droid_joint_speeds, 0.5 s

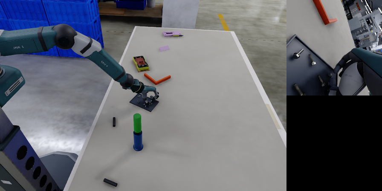R joints 67 80 64 -12 -30, 335 -673 766, -19 -34 -92, 72 -69 11, 7, tips 18 31 106, 18 62 108, 6 43 74. Torso joints 710. Base. Camera -497 -729 1551, 74 10 -66, 14 -99 0

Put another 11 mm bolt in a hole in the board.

[0.00, 0.03, -0.03, 0.00, 0.00, 0.94, 0.000, 0.002, 0.001, 0.000, 0.000, 0.000, 0.000, 0.000, 0.000, 0.000, 0.000, 0.000, 0.000]
